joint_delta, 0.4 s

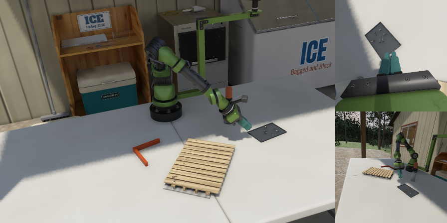R joints 24 42 55 119 11 14 109, 367 274 830, 13 65 -74, 95 -31 -10, 6. Camera 1477 -346 1622, -85 20 -49, 27 96 -8

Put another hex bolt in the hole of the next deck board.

R530399403470447653477498
